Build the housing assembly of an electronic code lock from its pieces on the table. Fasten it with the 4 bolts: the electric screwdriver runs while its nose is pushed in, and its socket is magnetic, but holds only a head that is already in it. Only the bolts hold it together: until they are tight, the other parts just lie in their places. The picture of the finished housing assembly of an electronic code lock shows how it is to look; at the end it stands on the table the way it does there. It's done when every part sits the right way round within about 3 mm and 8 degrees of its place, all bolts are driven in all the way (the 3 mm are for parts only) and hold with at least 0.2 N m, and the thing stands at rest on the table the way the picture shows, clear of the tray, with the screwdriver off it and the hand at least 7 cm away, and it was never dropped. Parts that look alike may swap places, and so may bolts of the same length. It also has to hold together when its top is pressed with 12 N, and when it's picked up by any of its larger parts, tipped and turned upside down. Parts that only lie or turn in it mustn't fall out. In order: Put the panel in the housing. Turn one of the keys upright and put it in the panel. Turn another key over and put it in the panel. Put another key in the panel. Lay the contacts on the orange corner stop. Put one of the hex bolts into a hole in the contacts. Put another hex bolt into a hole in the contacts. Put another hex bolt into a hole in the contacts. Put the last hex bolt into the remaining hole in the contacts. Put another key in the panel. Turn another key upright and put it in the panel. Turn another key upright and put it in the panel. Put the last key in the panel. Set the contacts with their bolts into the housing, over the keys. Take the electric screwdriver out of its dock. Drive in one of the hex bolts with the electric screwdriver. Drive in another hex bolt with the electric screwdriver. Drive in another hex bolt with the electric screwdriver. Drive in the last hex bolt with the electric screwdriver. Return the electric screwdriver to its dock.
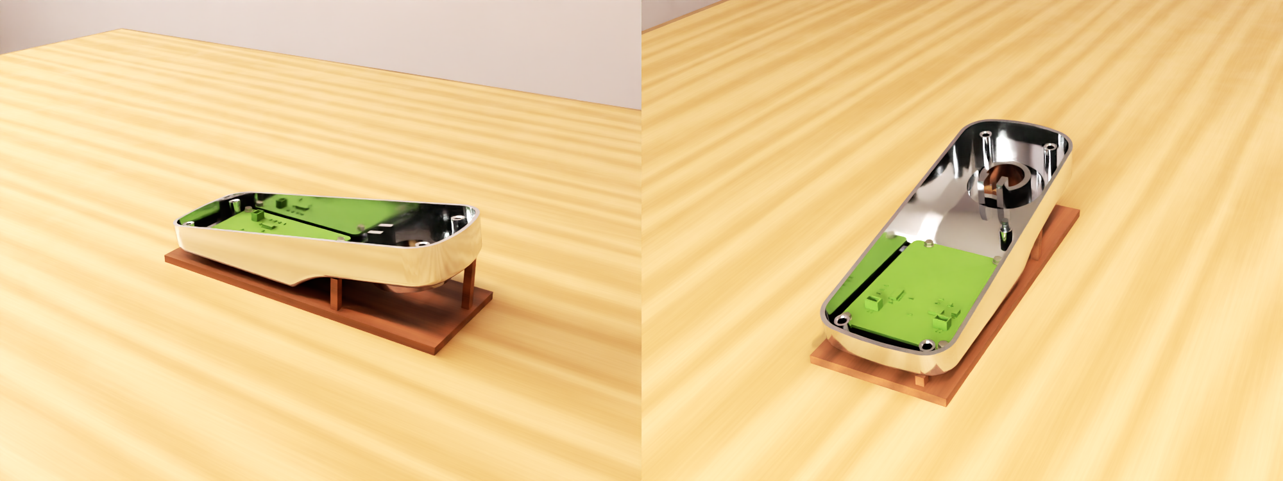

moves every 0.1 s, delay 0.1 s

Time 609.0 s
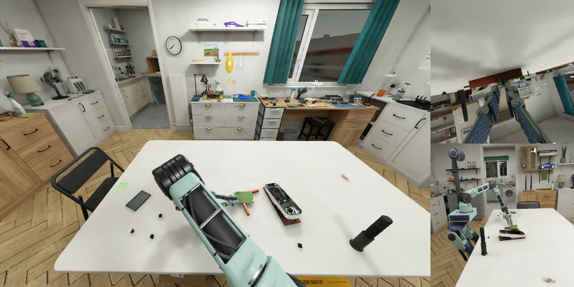C533 R522670369591532525473500596014e470569315 E501533

R499498500
R498496499
R498495498500500500512
R498494498
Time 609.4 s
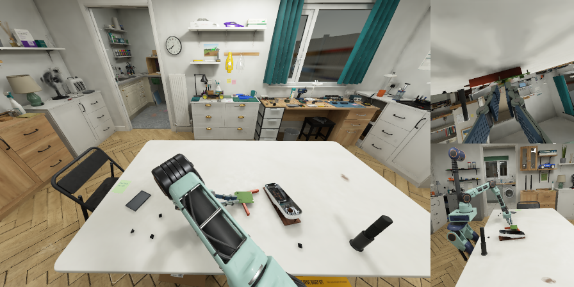C533 R521669369591532525473500596014e470569314 E501533

R498493499
R498494500
hold
R500499500
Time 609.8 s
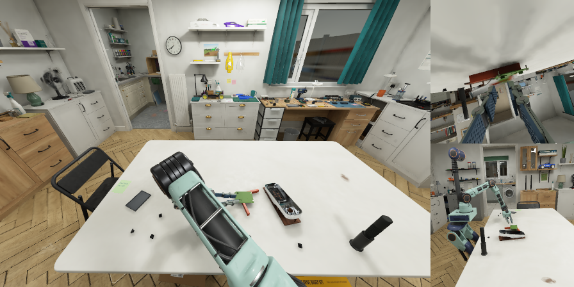C533 R520667369591532525473500596026e470566313 E501533

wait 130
R499498500
R498496500501500502503
R490495499503502507503
R480494497505504512503
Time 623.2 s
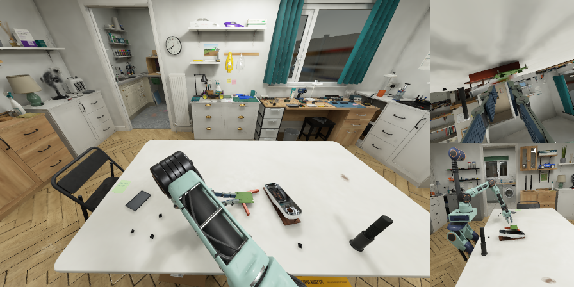C533 R520666369591533526473499596027e470565313 E501533

R469495495506506519496
R461497493508508525500
R459498493508510526500
R460499493507512526500
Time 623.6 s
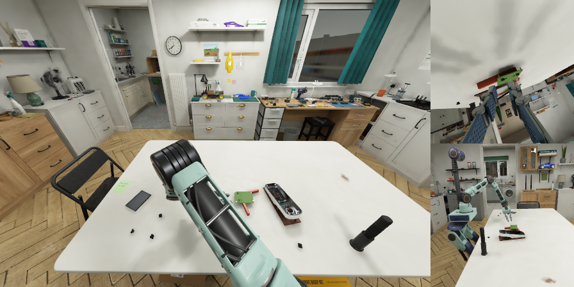C533 R508664367582553523483484597025e474553310 E501533

R459499494506513526500
R456499494506514526500
R455499493504516526500
R457500492503517527500
